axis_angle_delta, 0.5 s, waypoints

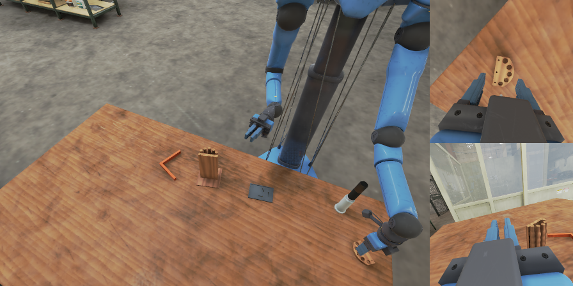R 458 -215 1038, 98 -20 4, -20 -98 1, 16. L 611 344 823, 1 4 -100, 62 -78 -3, 68. Base. Camera 1081 -73 1724, -59 -29 -76, -43 90 -1

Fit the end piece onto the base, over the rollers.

right position: 0.0 0.0 0.0
left position: 0.5 -0.6 -4.9; rotation: -0.14 -0.73 0.67 0.6
base: 0.0 0.0 0.0
